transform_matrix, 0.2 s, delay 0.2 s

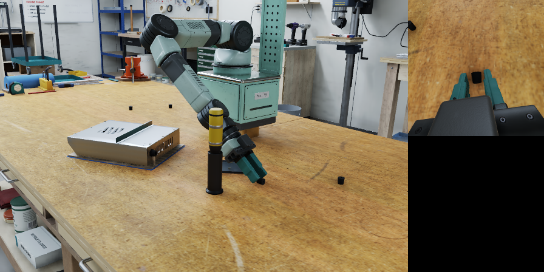R 303 411 783, -14 73 -67, 98 18 0, 28. Camera 1094 1133 1217, -61 -74 -29, -78 63 1
matrix: -0.114 0.984 -0.135 0.303 0.656 0.177 0.734 0.411 0.746 -0.005 -0.666 0.783; gripper: 0.028

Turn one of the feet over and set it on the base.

matrix: -0.114 0.984 -0.135 0.303 0.656 0.176 0.734 0.410 0.746 -0.005 -0.666 0.778
